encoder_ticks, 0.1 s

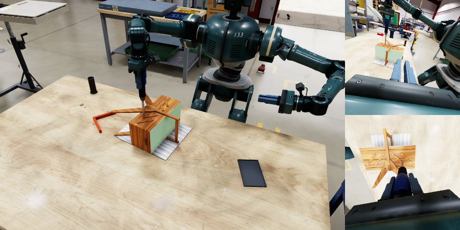R joints 109 32 -97 66 -77 99 -61, 566 -229 339, 0 0 -100, 100 9 0, 35. L joints 39 79 -46 100 -16 71 -92, 396 249 305, 0 -99 -13, -100 0 0, 9. Torso joints 394. Base. Camera 1315 269 860, -72 -34 -61, -43 90 1
3283,2413,948,2794,1172,3179,1350,35,2490,2945,1526,3190,1868,2858,996,9,394,0,0,2048

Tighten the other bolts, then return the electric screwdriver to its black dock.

3282,2421,943,2806,1174,3172,1244,1,2488,2944,1525,3189,1868,2857,993,10,396,0,0,2048
